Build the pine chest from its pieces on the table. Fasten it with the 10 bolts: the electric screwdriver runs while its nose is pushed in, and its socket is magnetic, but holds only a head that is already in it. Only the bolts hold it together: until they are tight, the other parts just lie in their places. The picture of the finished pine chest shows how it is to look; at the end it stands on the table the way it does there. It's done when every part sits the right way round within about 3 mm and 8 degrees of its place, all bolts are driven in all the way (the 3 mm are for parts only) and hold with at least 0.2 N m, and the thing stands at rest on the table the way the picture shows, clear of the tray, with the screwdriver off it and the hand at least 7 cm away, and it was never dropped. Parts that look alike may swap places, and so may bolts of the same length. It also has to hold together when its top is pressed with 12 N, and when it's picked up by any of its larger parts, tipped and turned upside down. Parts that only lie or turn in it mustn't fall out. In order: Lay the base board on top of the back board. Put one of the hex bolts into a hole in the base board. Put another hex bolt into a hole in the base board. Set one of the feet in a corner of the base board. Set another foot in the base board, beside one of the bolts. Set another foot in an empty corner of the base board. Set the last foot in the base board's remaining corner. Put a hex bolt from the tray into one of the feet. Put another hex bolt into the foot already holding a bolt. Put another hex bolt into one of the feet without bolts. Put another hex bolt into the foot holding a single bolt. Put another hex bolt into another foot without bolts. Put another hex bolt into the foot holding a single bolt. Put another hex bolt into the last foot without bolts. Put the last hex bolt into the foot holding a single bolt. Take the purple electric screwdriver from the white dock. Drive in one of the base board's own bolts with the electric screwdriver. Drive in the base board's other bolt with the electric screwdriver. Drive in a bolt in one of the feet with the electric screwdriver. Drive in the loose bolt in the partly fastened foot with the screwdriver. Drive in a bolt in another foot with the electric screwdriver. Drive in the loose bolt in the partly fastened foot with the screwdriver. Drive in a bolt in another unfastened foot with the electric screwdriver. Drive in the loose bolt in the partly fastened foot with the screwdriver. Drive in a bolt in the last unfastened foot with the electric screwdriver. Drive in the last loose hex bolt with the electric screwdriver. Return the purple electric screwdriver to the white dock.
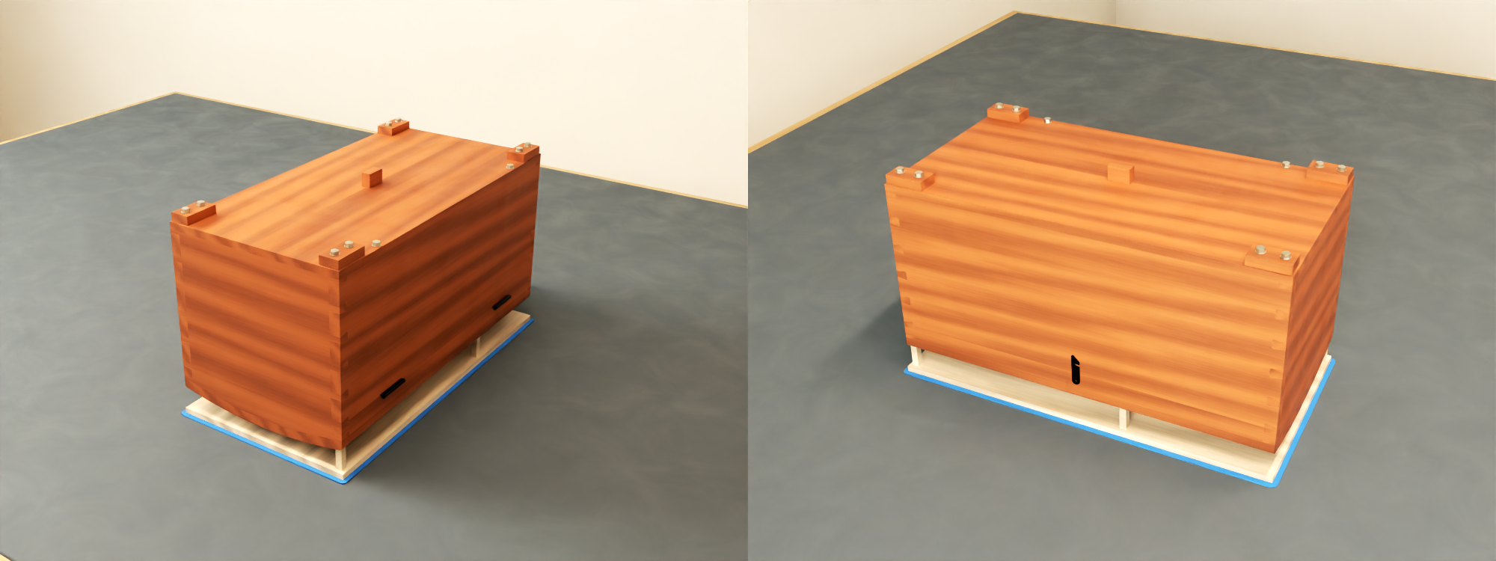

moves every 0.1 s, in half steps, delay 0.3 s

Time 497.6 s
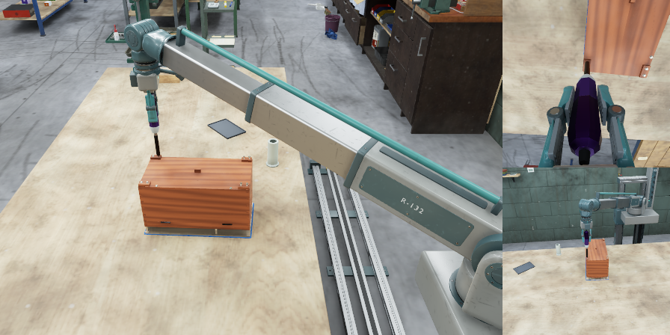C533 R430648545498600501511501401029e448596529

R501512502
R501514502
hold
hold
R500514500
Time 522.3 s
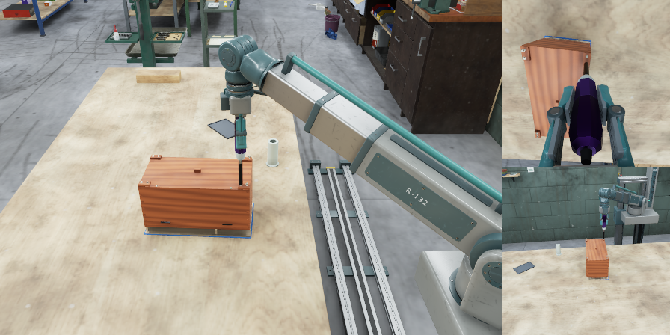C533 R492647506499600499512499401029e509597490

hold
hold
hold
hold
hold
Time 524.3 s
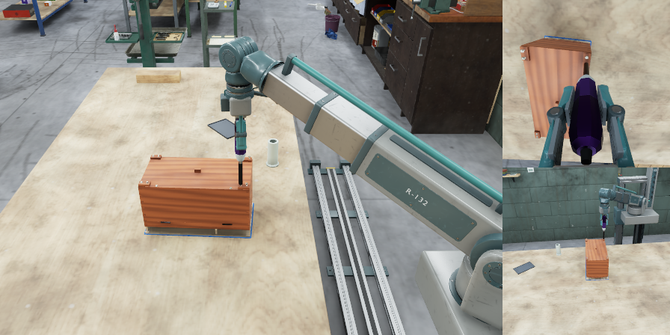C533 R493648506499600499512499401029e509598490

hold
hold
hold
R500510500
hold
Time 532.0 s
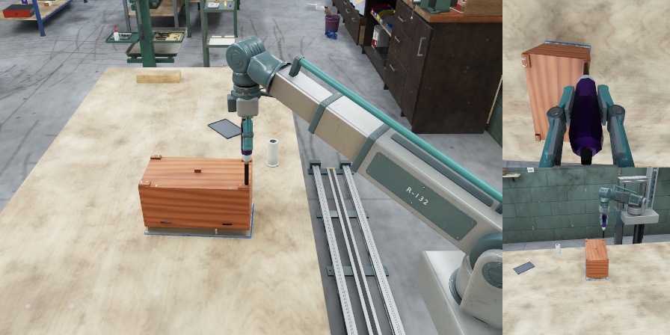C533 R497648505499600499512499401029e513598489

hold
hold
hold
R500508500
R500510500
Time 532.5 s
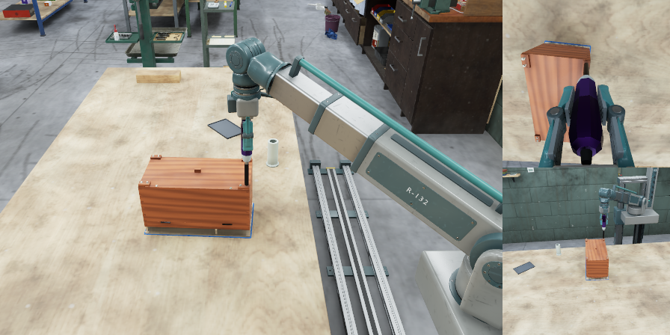C533 R497648505499600499512499401029e513599489

hold
hold
hold
hold
R500510500
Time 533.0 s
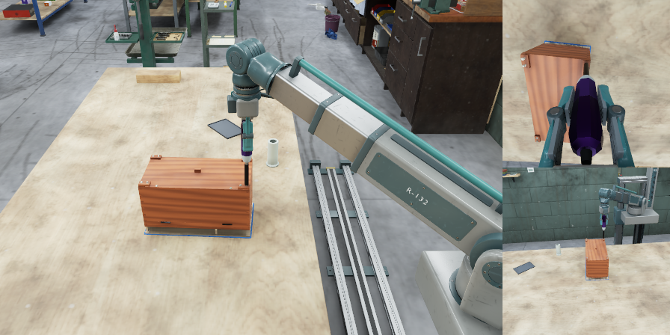C533 R497649505499600499512499401029e513599489

hold
hold
hold
hold
hold
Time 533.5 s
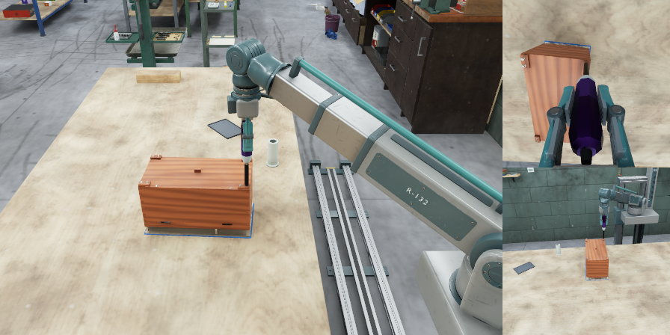C533 R497649505499600499512499401029e513599489

R500510500
hold
hold
hold
hold
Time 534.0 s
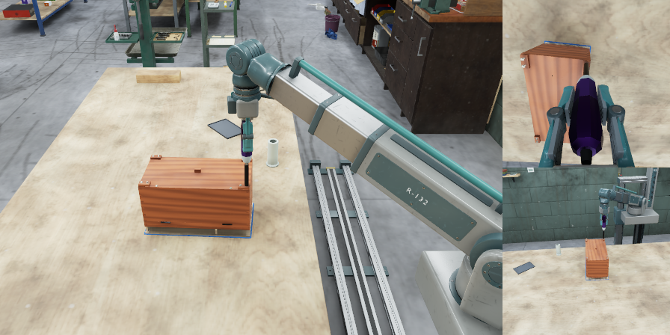C533 R497649505499600499512499401029e513599489

R499510498
hold
hold
R500510500
hold
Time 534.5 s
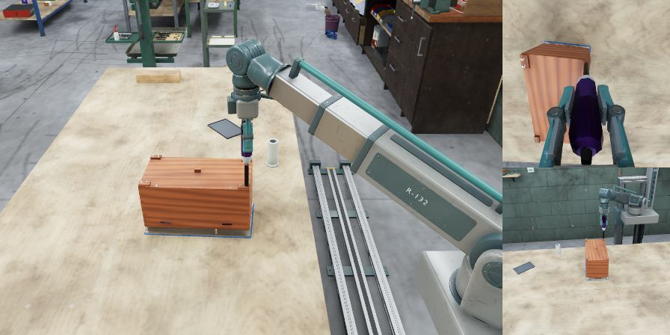C533 R497649505499600499512499401029e513599489

hold
hold
hold
hold
hold
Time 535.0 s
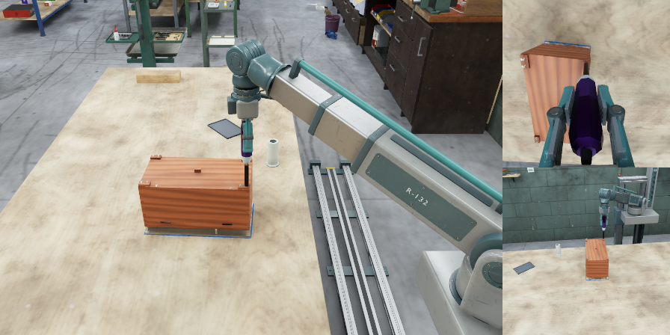C533 R497650505499600499512499401029e513600489

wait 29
R500508500
R500504500
R500496500
R499486502
R499476511
R496470524
R493466550500502500500
R488470576
R483478602
R480482620499500498500
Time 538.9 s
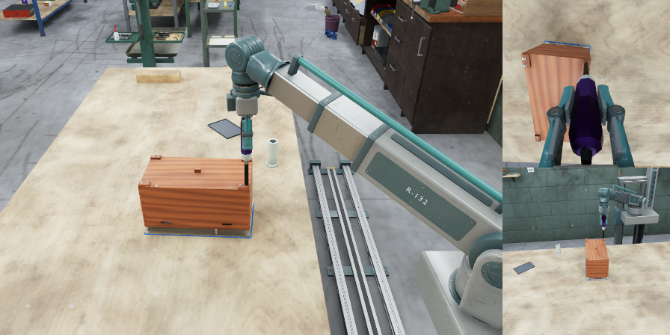C533 R496647507499600498512499401029e513597491

R483484625
R486486620
R491492602
R494496581500500500500
R498502551
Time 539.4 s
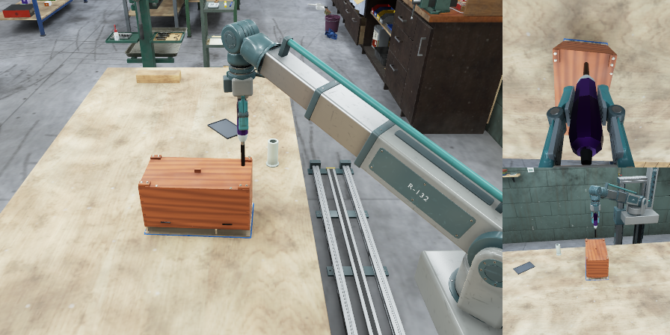C533 R494642525500600498511498401029e508593508

R497504528
hold
hold
hold
hold
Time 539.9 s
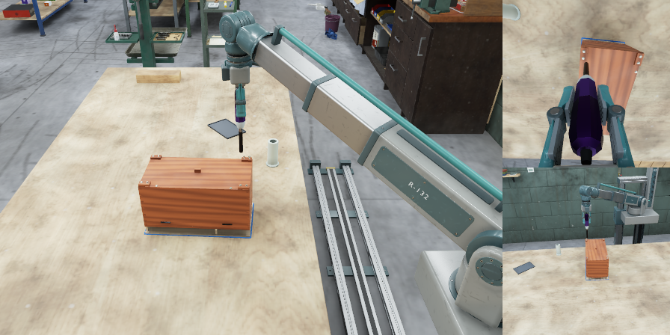C533 R492642540500600498511498401029e506592522

hold
hold
R500498500
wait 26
R502500501
R505502503
R509506504
R514510504
R514512504
R509512504
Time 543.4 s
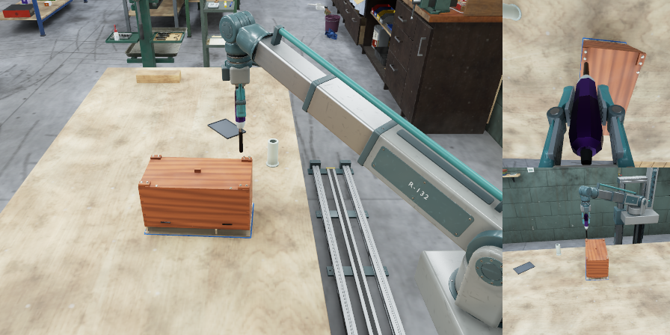C533 R492642541500600498511498401029e506592523

R504510501
R500508500
R500504500
hold
hold
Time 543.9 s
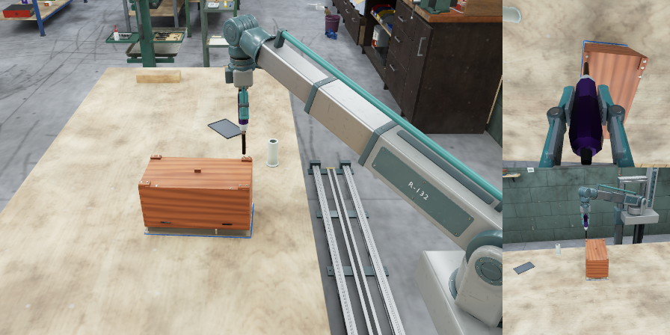C533 R494645541500600498511498401029e508594523

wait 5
R500502500
R500506500
R500510500
hold
hold
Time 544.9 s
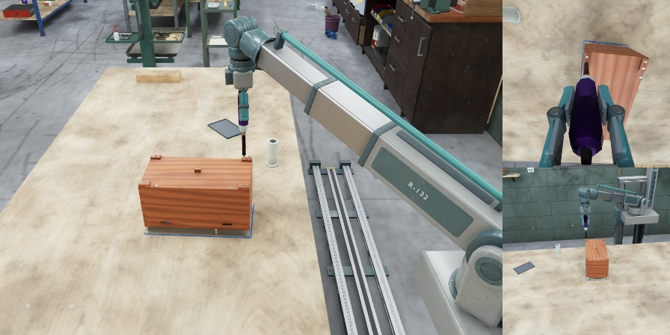C533 R494646541500600498511498401029e508595523

R500498500
hold
hold
hold
hold
hold
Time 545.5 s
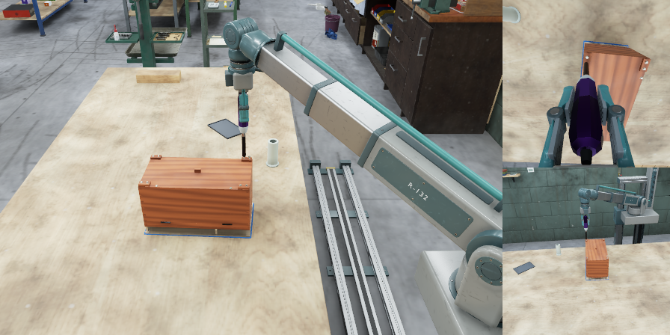C533 R494647541500600498511498401029e508596523

R499500498500490500500
R499500496500476500500
R499502496500450500500
R499502496500422500500
R499502498500434500500
R500502500500476500500
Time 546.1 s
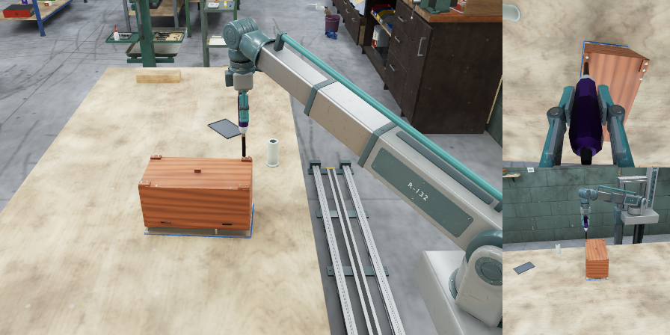C533 R494647541500600498515498401029e508596523

R500498500500538500500
R501498502500592500500
R501498502500620500500
R502498501500626500500
R502498499500578500500
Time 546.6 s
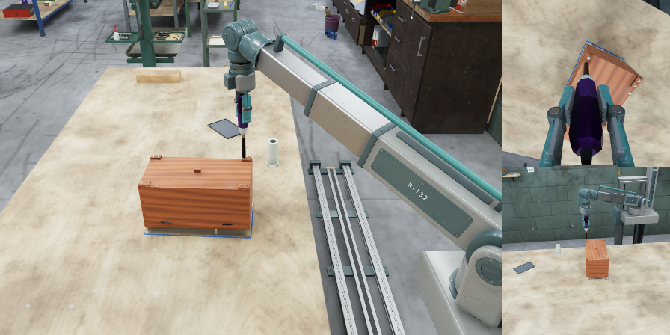C533 R494647541501600499541498409029e508596522

R500498500500504500500
R499498498500452500500
R498498499500438500500
R500498500500452500500
R500498500
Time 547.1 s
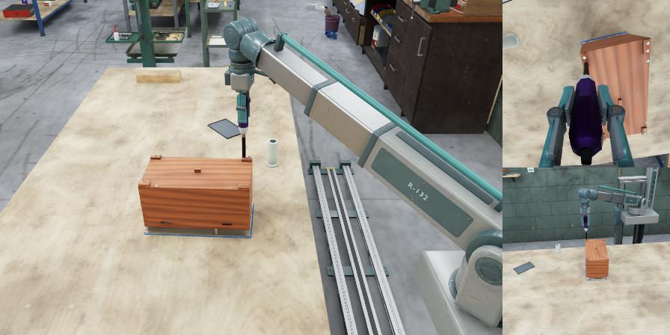C533 R495647541499600498482498402029e508596523

hold
hold
hold
hold
hold
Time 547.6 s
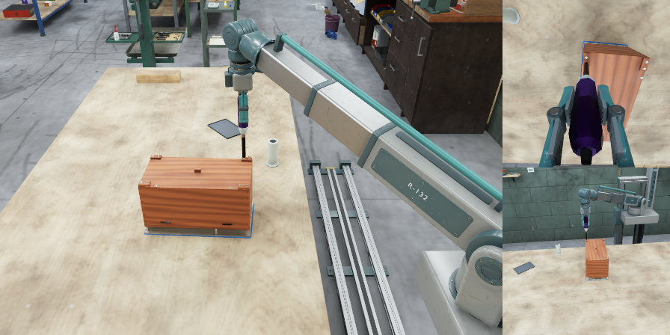C533 R494647541500600498511498401029e508596523

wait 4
R500500500
R500504500
R500508500
R500514500
hold
hold
R500508500
hold
R500508500
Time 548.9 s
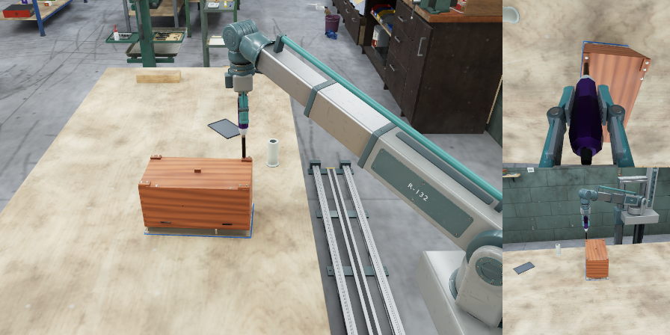C533 R494648541500600498511498401029e508597523

R500510500
hold
R500510500
R500510500
hold
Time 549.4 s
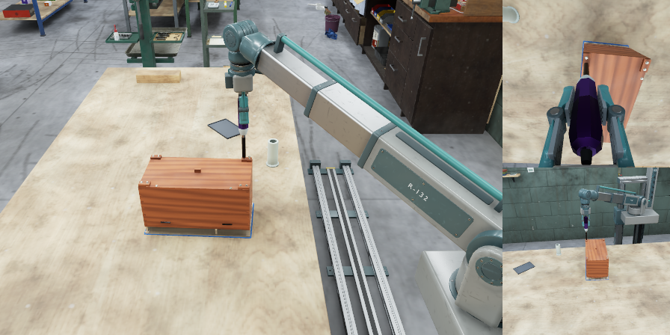C533 R494648541500600498511498401029e508597523

R500510500
hold
R500510500
hold
R500510500
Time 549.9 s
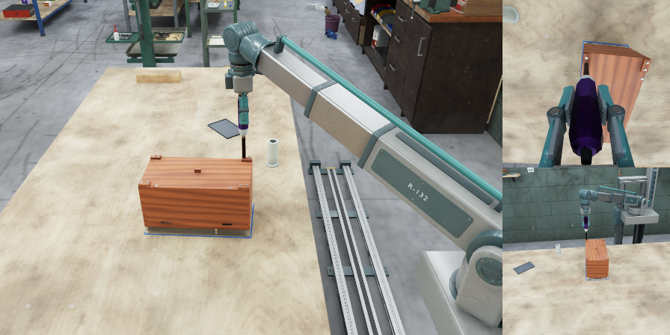C533 R494648541500600498511498401029e508598523

R500510500
hold
R500510500
hold
R500512500
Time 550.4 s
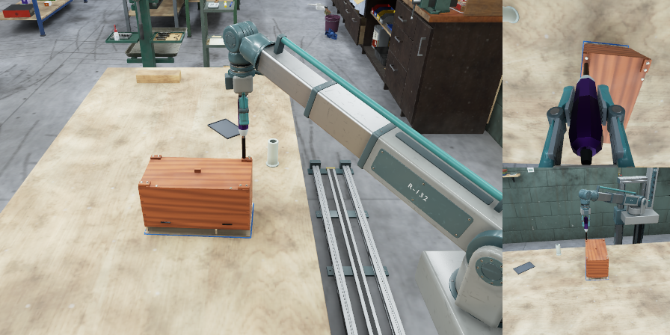C533 R494649541500600498511498401029e508598523

hold
R500510500
hold
R500510500
hold
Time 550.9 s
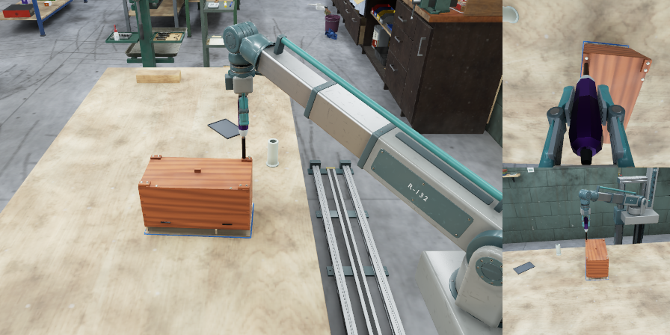C533 R494649541500600498511498401029e508598523

R500510500
hold
R500510500
hold
R500510500
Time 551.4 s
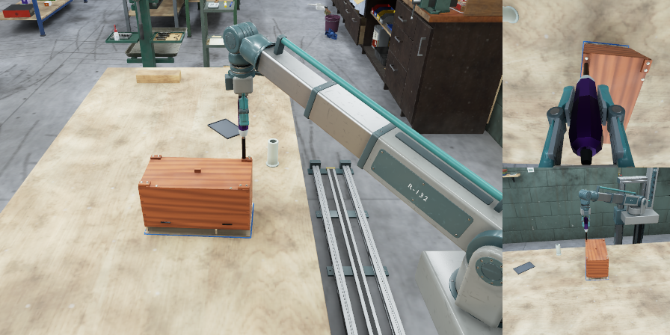C533 R494649541500600498511498401029e508598523

hold
R500510500
hold
R500510500
hold
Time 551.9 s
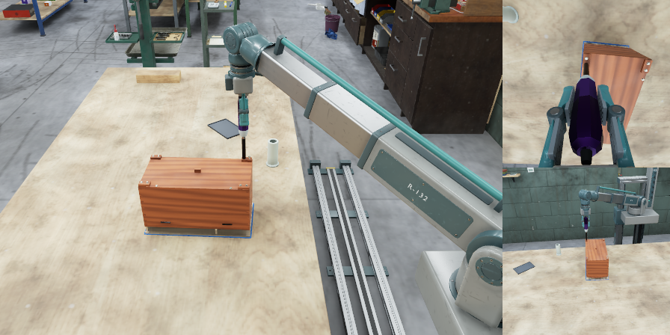C533 R494649541500600498511498401029e508598523

R500512500
hold
hold
hold
hold
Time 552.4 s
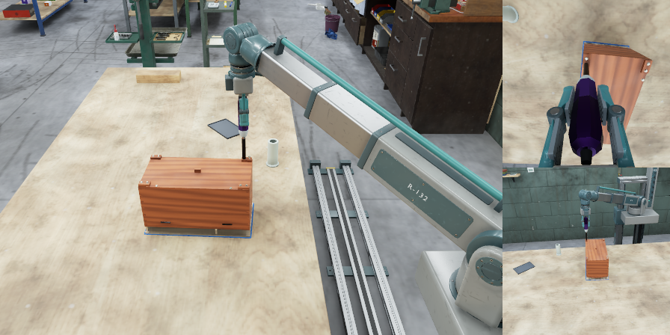C533 R494649541500600498511498401029e508599523

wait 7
R500510500
R498506501
R499500498
R499488498
R503480497
R506476498
R512474499
R519478501
R519488503
